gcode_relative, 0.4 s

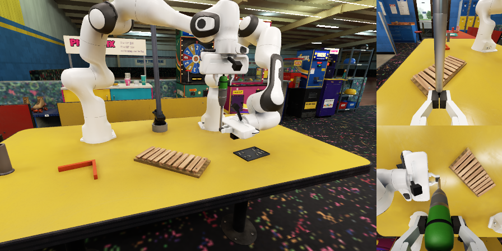R 460 195 339, -1 0 -100, 1 -100 0, 36. L 461 206 135, 0 -99 -12, -100 0 0, 2. Camera 1155 -174 401, -91 29 -30, 30 95 1

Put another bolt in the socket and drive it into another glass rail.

T1 G91 G1 X0.0 Y0.0 Z0.0 A0.0 B0.0 C0.0 S0.1
T2 G91 G1 X0.0 Y0.0 Z-1.0 A0.2 B-0.1 C0.0 S16.5
